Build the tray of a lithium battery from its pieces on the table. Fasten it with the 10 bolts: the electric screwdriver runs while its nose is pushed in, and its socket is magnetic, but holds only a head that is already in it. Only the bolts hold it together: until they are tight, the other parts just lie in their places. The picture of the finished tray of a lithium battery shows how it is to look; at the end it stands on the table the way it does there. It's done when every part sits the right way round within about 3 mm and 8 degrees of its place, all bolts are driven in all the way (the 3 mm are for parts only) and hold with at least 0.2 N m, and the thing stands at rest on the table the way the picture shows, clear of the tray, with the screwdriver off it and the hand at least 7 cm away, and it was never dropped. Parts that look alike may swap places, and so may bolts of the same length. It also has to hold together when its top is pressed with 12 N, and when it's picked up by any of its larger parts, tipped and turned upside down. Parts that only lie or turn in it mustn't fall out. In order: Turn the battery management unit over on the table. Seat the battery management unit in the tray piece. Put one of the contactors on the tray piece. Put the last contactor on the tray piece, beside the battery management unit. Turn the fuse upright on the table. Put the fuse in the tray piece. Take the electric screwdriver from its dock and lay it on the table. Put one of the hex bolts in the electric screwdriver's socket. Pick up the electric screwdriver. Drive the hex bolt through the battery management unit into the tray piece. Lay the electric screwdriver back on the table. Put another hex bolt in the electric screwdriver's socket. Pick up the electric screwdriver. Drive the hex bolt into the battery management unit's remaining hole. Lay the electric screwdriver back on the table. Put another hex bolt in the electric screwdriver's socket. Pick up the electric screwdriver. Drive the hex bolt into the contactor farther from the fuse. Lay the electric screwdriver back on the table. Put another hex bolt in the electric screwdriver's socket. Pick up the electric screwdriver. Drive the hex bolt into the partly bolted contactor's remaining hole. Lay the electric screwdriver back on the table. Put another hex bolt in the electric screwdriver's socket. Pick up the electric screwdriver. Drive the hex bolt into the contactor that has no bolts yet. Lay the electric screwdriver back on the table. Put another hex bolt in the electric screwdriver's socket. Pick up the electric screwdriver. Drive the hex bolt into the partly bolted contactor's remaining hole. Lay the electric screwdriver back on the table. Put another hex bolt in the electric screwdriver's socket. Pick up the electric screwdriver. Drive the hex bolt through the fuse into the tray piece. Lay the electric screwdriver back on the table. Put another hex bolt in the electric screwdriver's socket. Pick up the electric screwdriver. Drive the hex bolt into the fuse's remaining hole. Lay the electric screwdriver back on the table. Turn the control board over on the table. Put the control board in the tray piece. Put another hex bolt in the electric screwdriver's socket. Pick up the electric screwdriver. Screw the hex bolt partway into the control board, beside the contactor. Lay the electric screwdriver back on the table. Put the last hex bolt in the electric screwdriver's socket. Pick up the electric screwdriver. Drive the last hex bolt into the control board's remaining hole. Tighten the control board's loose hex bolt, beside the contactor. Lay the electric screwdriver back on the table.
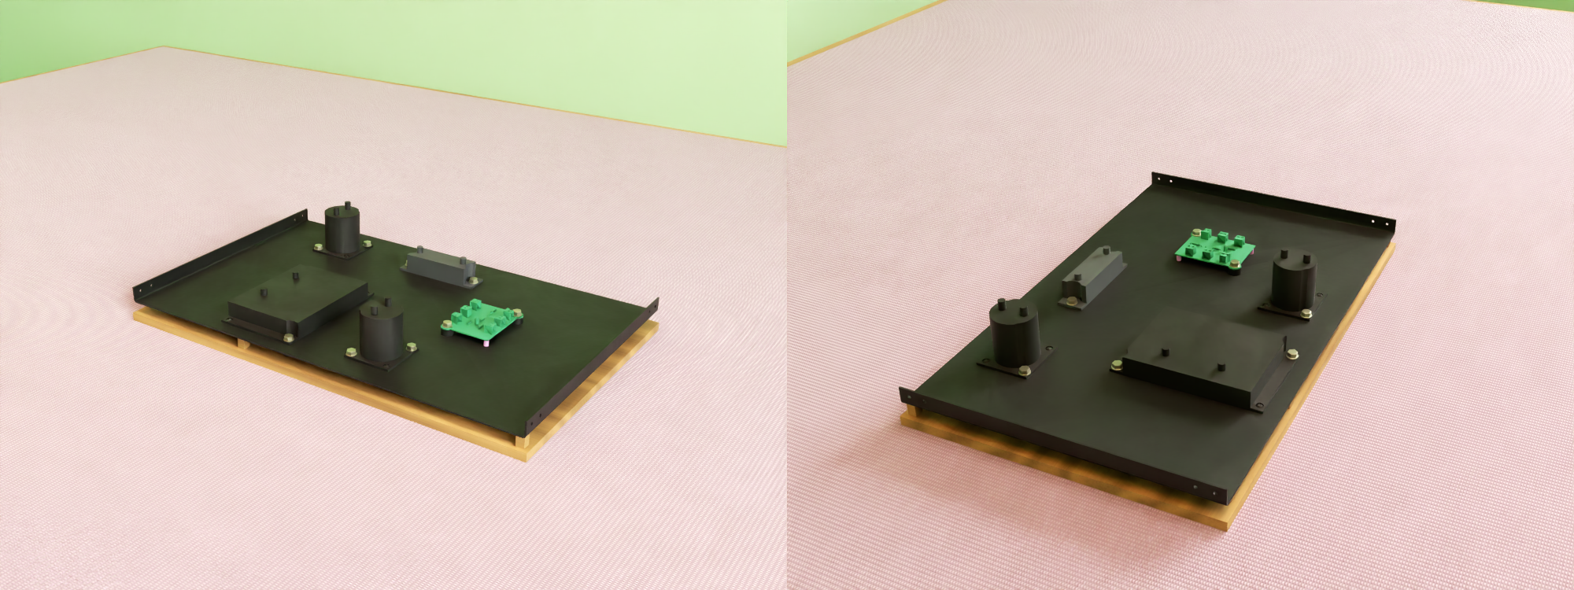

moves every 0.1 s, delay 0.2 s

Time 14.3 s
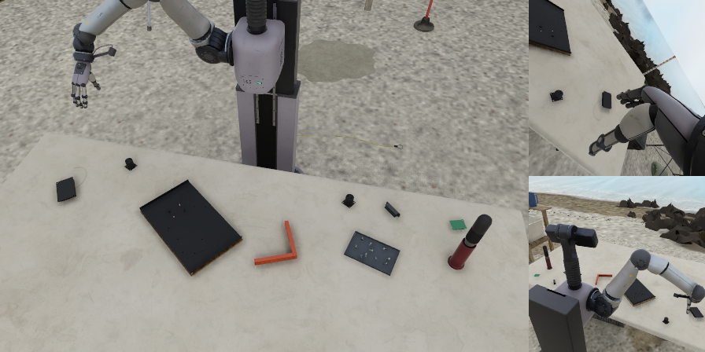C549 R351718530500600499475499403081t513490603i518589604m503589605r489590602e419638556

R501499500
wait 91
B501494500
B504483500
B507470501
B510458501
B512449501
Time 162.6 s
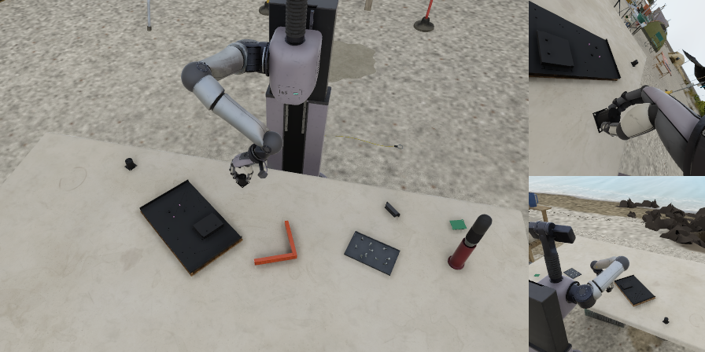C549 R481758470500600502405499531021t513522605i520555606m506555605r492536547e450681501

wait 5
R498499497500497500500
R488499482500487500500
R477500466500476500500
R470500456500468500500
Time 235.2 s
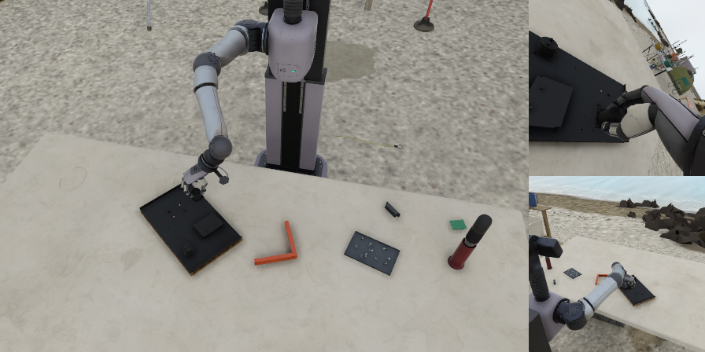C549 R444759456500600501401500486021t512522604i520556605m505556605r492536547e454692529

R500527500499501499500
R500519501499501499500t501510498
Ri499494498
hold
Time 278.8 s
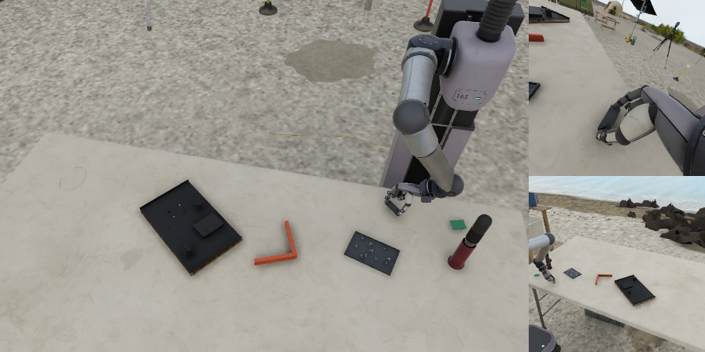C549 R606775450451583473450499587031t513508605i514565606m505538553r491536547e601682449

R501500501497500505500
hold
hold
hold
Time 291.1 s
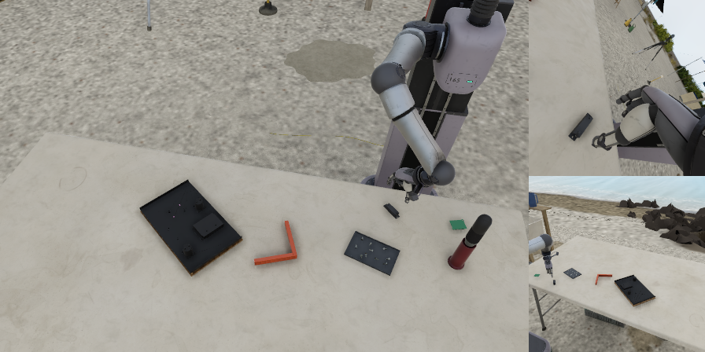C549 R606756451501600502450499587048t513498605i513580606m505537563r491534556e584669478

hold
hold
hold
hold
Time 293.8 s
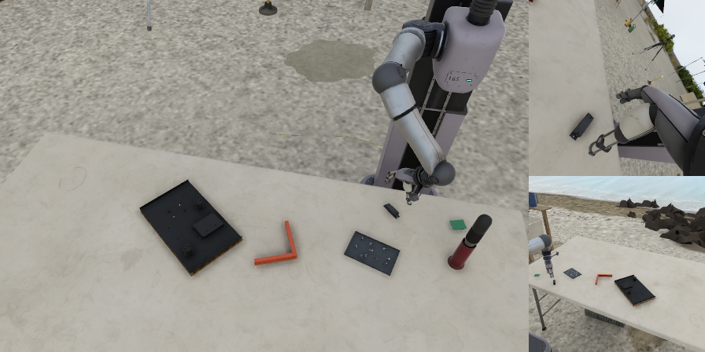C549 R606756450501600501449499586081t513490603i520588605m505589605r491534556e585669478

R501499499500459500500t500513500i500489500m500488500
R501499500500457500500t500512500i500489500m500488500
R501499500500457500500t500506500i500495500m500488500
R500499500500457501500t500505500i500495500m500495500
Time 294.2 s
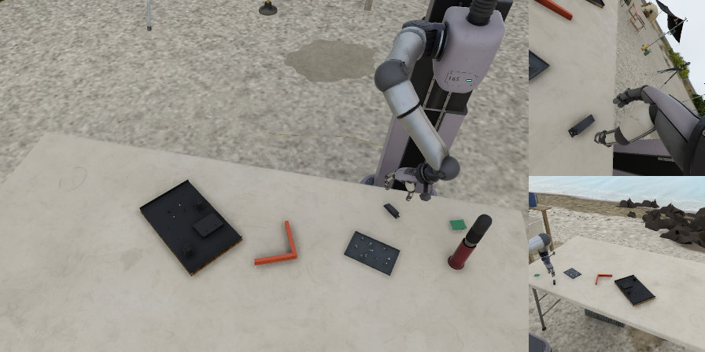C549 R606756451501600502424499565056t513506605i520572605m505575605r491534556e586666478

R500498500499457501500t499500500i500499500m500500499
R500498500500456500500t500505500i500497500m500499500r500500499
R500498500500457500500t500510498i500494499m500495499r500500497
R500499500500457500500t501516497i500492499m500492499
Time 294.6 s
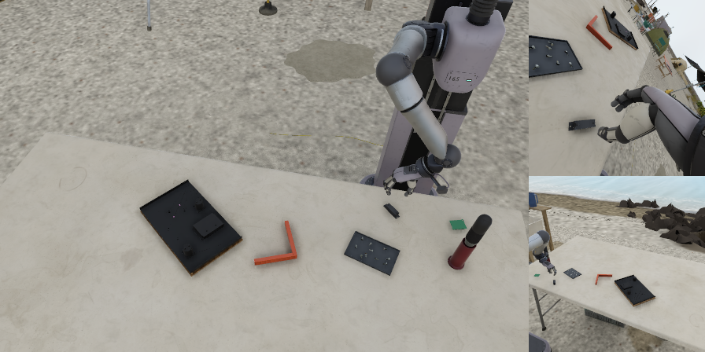C549 R605756451499600501401499512041t513513605i520565605m505567605r491534556e585660479

R501499500500457500500t501515497i500492499m500492498
R501499500500466500500t500494501i500504501m500502501r500500502
R501499500500480500500t499489502
hold
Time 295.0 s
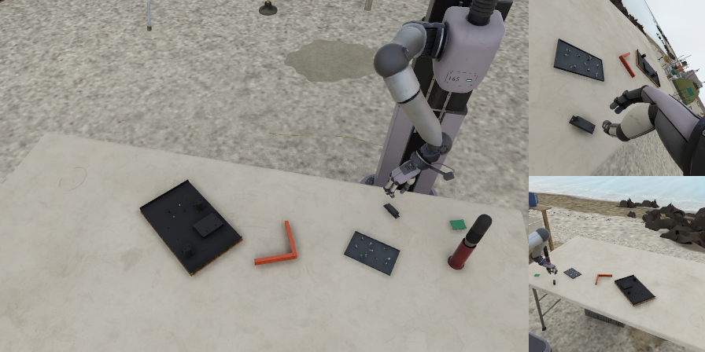C549 R604756451499600501408500461017t514528602i520557604m505559604r491534553e583655482

hold
hold
hold
hold
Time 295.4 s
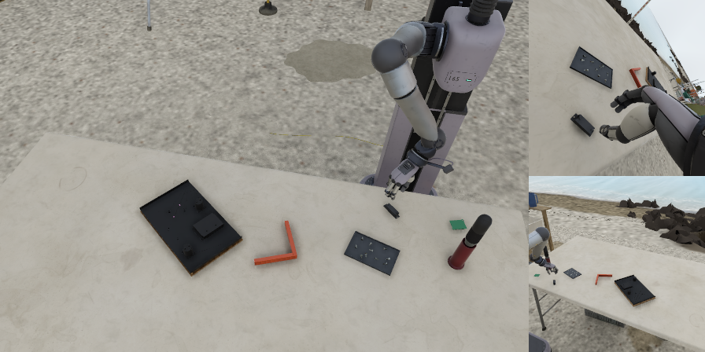C549 R604756451499600501413500450036t512515604i520564606m505564605r491534555e582654483

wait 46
R502509501
R503528501500501500500
R503538501
R503529500
hold
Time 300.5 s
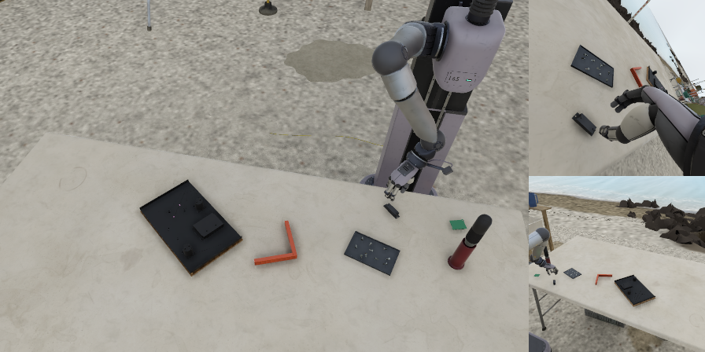C549 R604761451499600501413500451036t512515604i520564606m505564605r491534555e584660480

hold
hold
hold
hold
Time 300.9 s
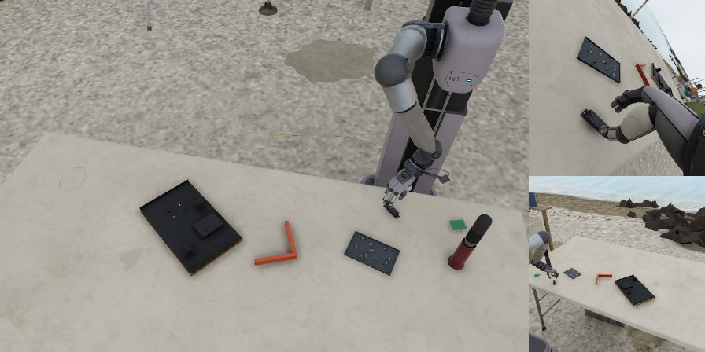C549 R605767451499600501413500451036t512515604i520564606m505564605r491534555e585663479

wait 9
R500505500e498507500
R499513500
R499520500
R500522501
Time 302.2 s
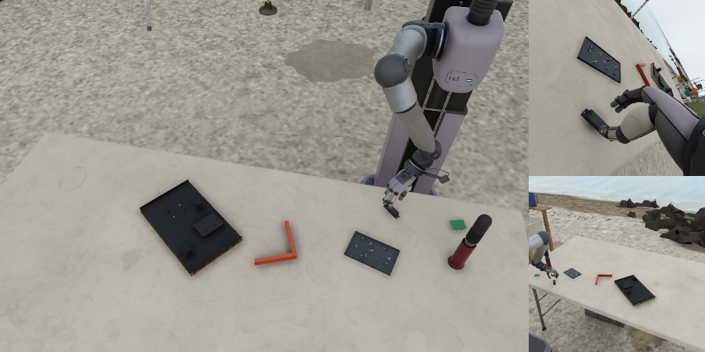C549 R604769451499600501413500451036t512515604i520564606m505564605r491534555e585664479

R501520501
R501518502
R500513501
hold
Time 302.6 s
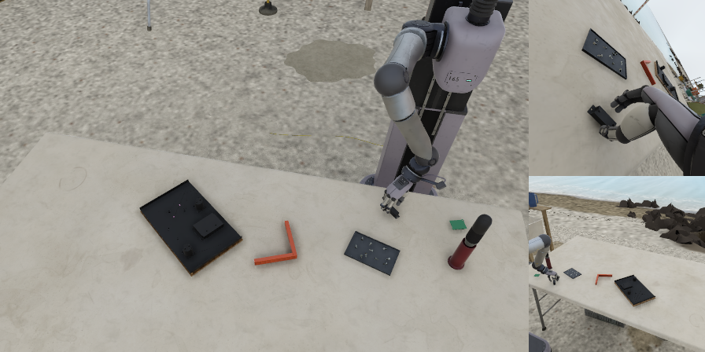C549 R604776451499600501413500451036t512515604i520564606m505564605r491534555e586670477

hold
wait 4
Rt500505500i500494500m500495500
hold
Rt500505500i500494500m500495500
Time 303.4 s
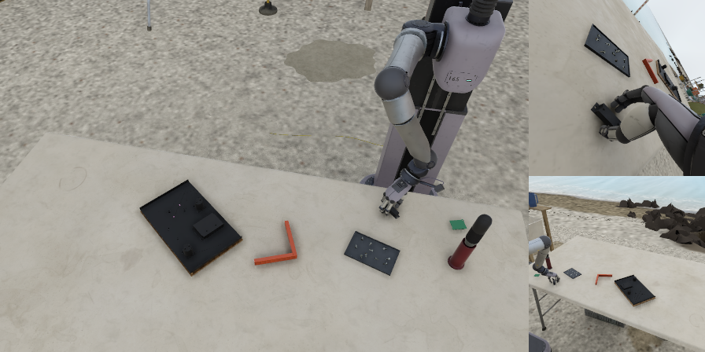C549 R604778451499600501413500451036t512516604i520564606m505564605r491534555e587672477

Rt500504500i500494500m500495500
Rt500504500i500494500m500495500
Rt500504500i500494500m500495500
Rt500504500i500493500m500494500
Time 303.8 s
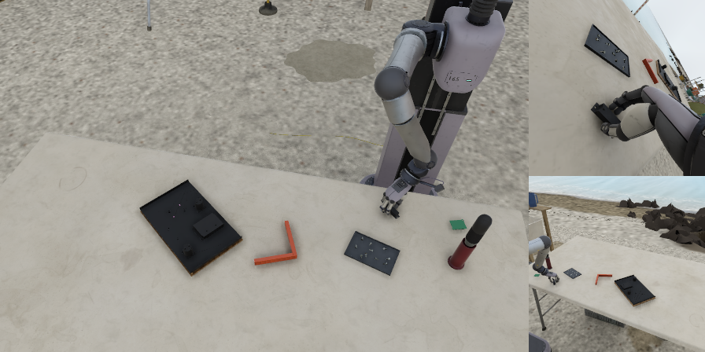C549 R604778451499600501413500451024t512521604i520557606m505558605r491534555e587672477

Rt500504500i500494500m500495500
Rt500499500i500498499m500494500
Rt500502500i500496499m500499500
Rt501509498i499494498m500497498r500500499
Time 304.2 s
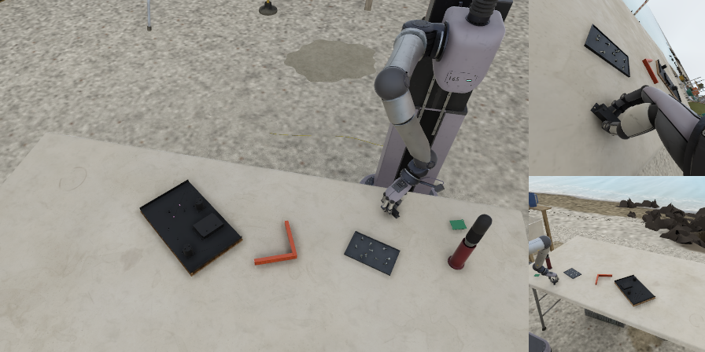C549 R604778451499600501413500451014t512524605i520550606m505551606r491534555e587672477

Rt502517495i499492498m500495497r500500497
Rt502520493i498491496m500493496
Rt502518494
Rt502518494i498489496m499492496r500500498
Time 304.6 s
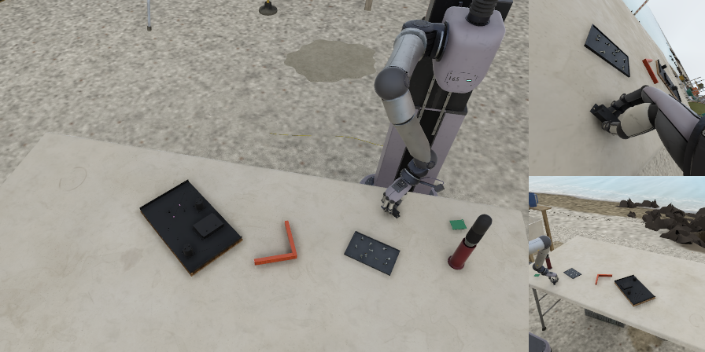C549 R604778451499600501413500451012t512525605i520549606m505550605r491534554e587672477

Rr500500498
Rr500500498
Rr500500498
Rr500501498
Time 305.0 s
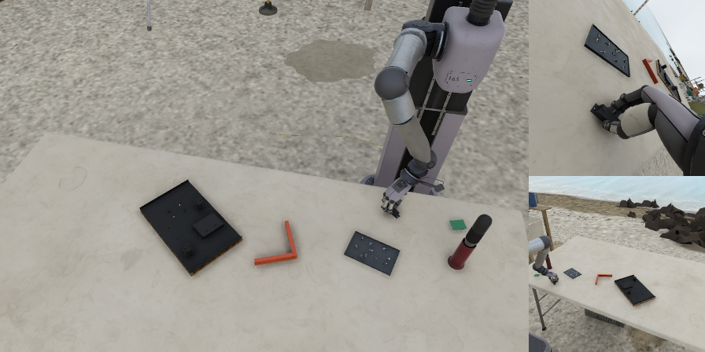C549 R604778451499600501413500451012t512525604i521549606m505550605r491534551e587672477

Rr500501498
Rt503518494r500501498
hold
Rr500501499
Rr500501499
Rr500501499
R501498501
R502492501m500492497
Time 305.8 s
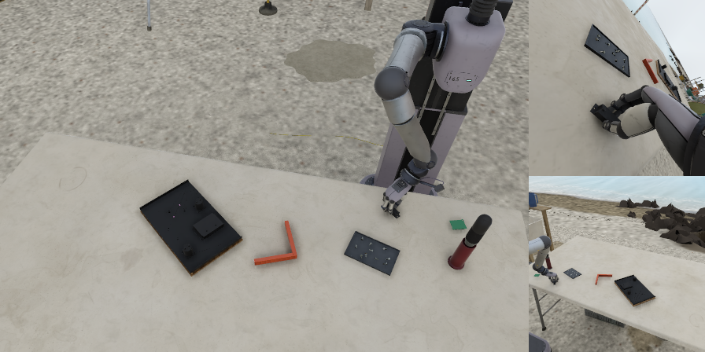C549 R604778451499600501413500451012t512525604i521549606m505550605r491536547e587672477

R502484501
R502476501
R501469501
R500462501
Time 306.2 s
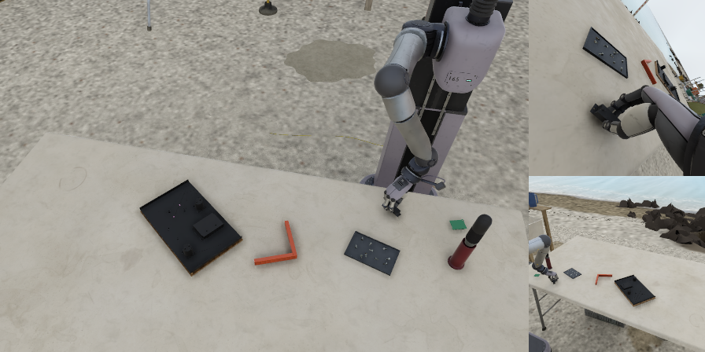C549 R604773451499600501413500451012t512525604i521549606m506550605r491536547e586668478

R500461500
R500473500
R501486500t503518494
hold
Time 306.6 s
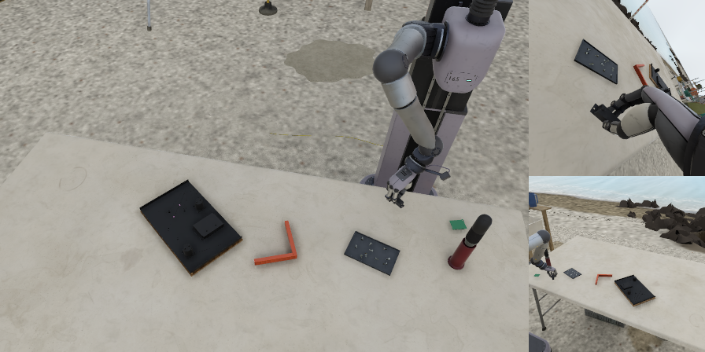C549 R604762451499600501413500451012t512525604i521549606m506550605r491536547e584659481

hold
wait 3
R501496500
R501491500
R501489500t504518494
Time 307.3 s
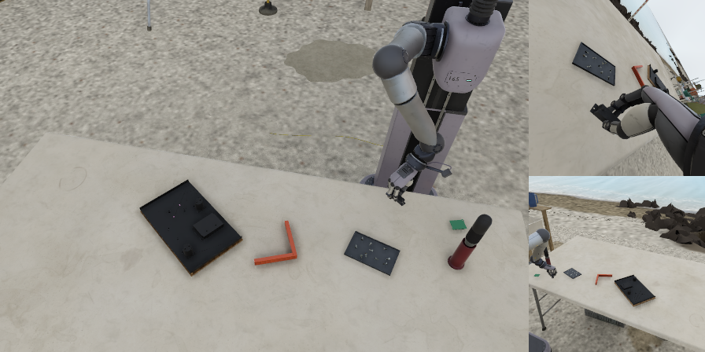C549 R604761451499600501413500451012t513525604i521549606m506550605r491536547e583658481

hold
hold
hold
Rt502518494
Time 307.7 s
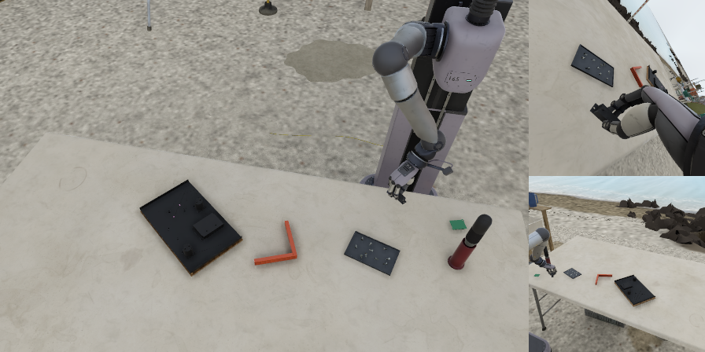C549 R604758451499600501413500451012t513525605i521549606m506550605r491536547e583656482

hold
hold
B500499500
B502494500
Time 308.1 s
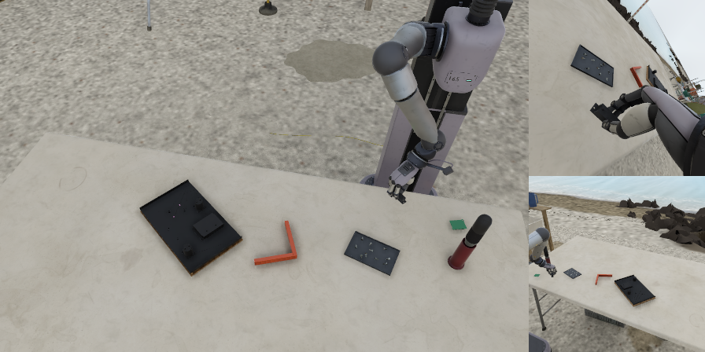C549 R604758451499600501413500451012t513525604i521549606m506550605r491536547e583656482

B504485500
B506474500
B508465500
B510457501
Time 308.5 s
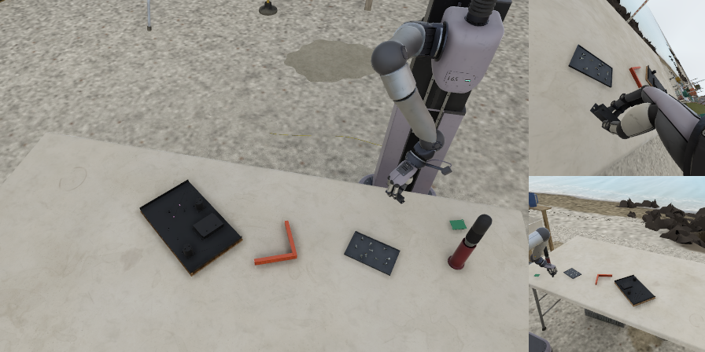C549 R601758451499600501413499451012t513525604i521549606m506550605r491536547e577656482

R499500501 B512450501
B514444500
B515440500
B515437501
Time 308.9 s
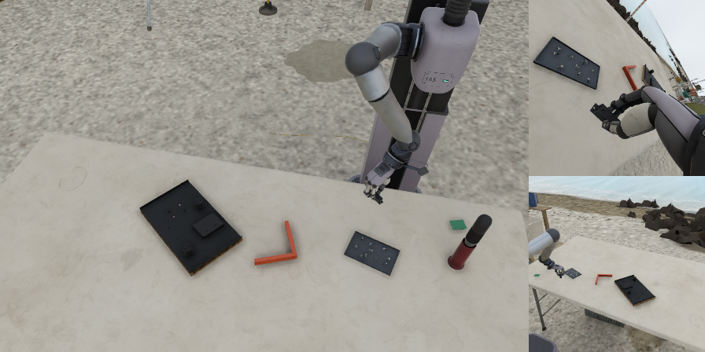C549 R580758451499600501413499451012t513525604i521549606m506550605r491536547e555656482

B516435501
B516435501
B515436500
B515438500
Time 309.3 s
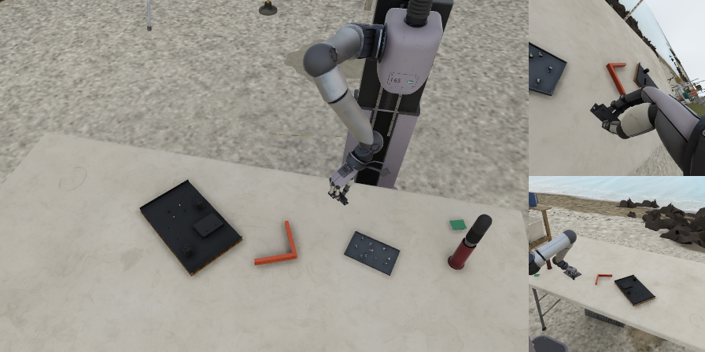C549 R554758450499600501413500451012t513525604i521549606m506550605r491536547e533656481

B514443501
B513448501
B511455500
B509463500
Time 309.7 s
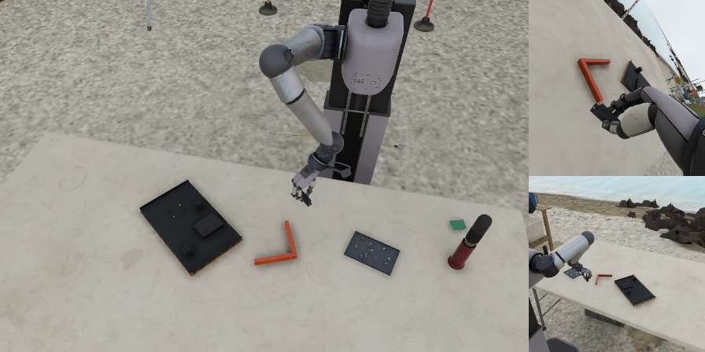C549 R523758450499600501413500451012t513525604i521549606m506550605r491536547e500656481

B507471500
B504480500
B502490500
hold
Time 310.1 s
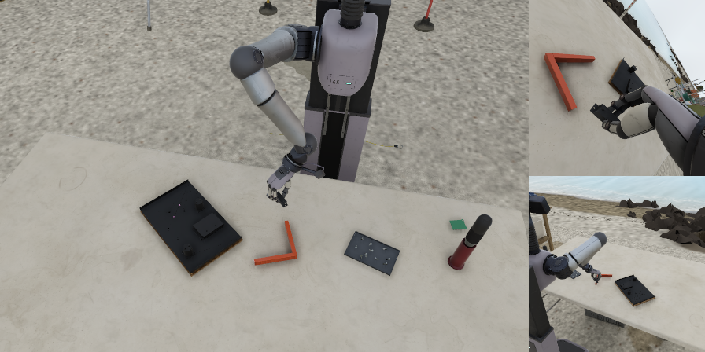C549 R508758449499600501413500451012t513525604i521549606m506550605r491536547e486656480

hold
hold
hold
hold
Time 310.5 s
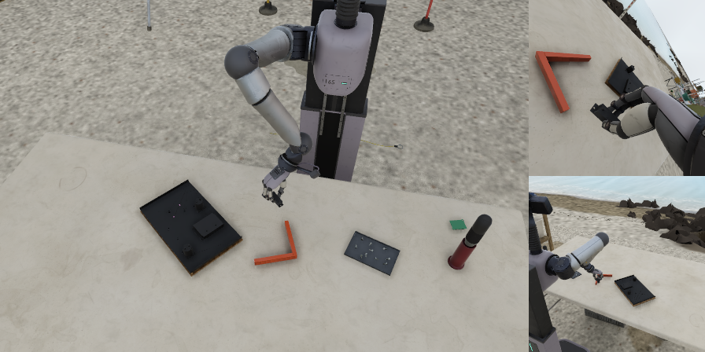C549 R507758450499600501413500451012t513525604i521549606m506550605r491536547e485656481

hold
hold
Rm499493497
Rt503519494
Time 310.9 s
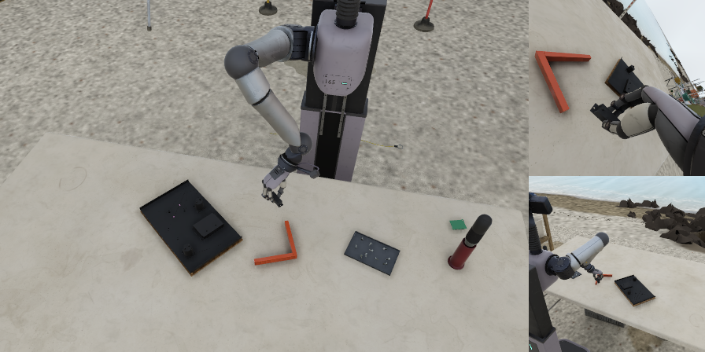C549 R506758450499600501413500451012t513525604i521549606m506550605r491536547e485656481

hold
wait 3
R500499500
R486499497500499500500
R466500492500498500500
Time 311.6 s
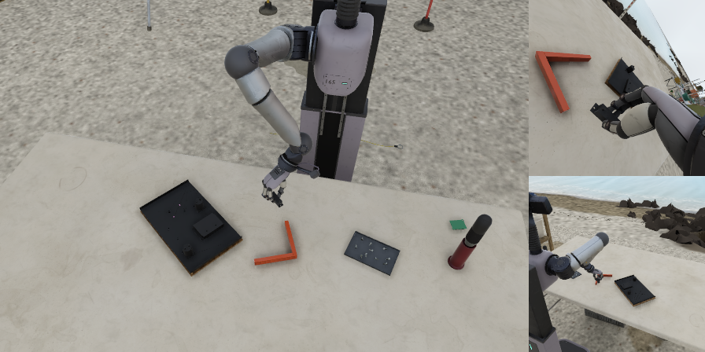C549 R506758450499600501413500451012t513525605i521549606m505550605r491536547e485656481

R450500487500497500500
R442500485500497500500t502519494
R441500484500497500500
R441500484500497501500
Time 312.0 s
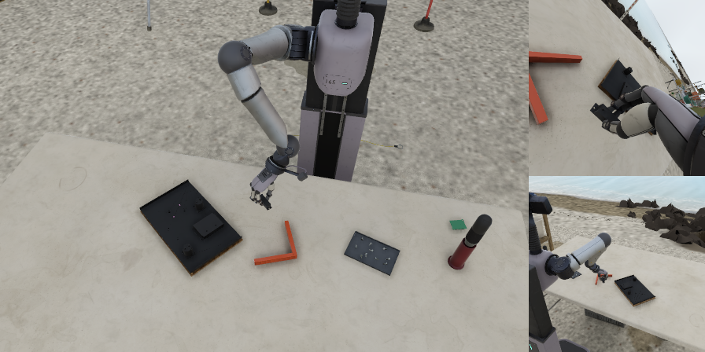C549 R492758446499600501414500448012t513525605i521549606m505550605r491536547e478654486

R441499484499497501500
R441498485499497501500e482503518
R442498486500497500500
R442499486500496500500
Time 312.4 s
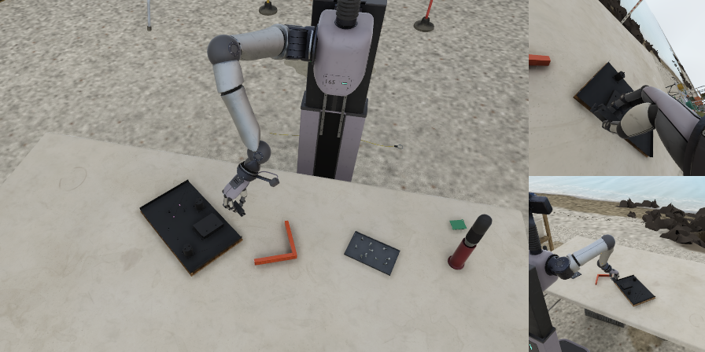C549 R471758440499600501416500445012t513525605i521549606m505550605r491536547e472654493

R442500486
R442502486499496501500
R442501485
R442500485500497501500e498516496
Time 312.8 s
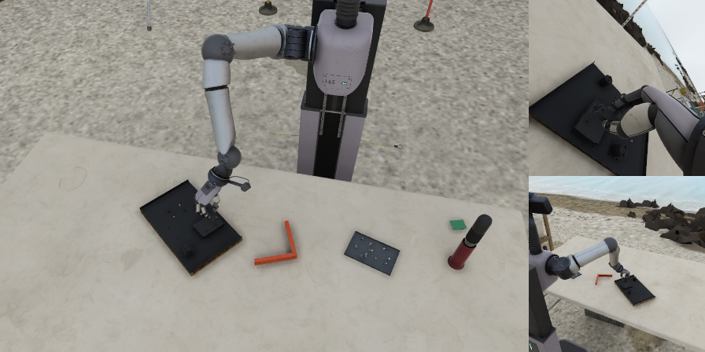C549 R451759435500600501419500442012t513525605i521549606m505550605r491536547e468657495

R445501485500497500500
R448504485499497500500
R462504489499497501500
R479502493
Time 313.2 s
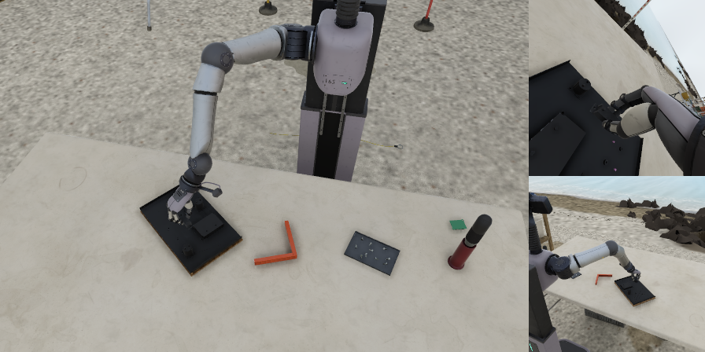C549 R431760430500600501421501439012t513525605i521549606m505550605r491536547e468664493

hold
Rt503519493
hold
R501499501
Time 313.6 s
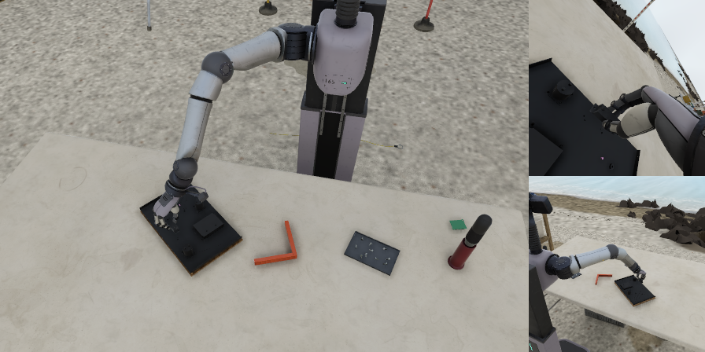C549 R425761428499600501422500438012t513525605i521549606m505550605r491536547e468668493

hold
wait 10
Rt502519494
hold
hold
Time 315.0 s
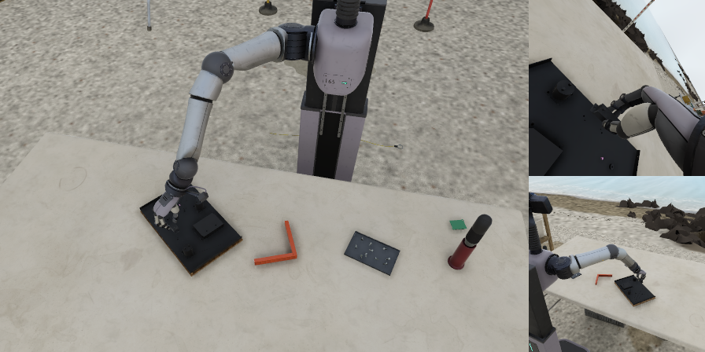C549 R425761428499600500422499438012t513525604i521549606m505550605r491536547e468668493

hold
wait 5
R500502501500501500500
R499511502500502500500
R498521503500503500500
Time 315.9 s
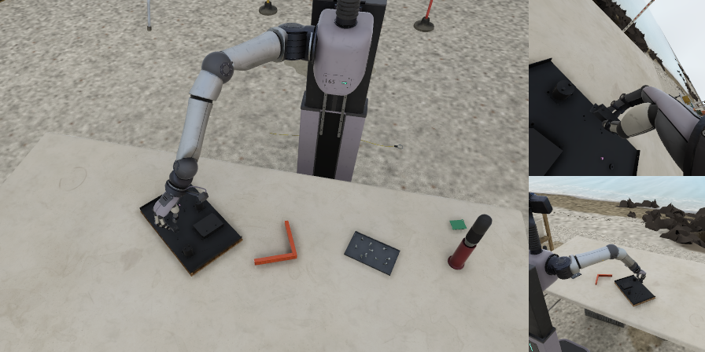C549 R425761428499600500422499438012t513525605i521549606m505550605r491536547e468668493

R497527503500503500500
R497525503500503501500
R498516502
hold
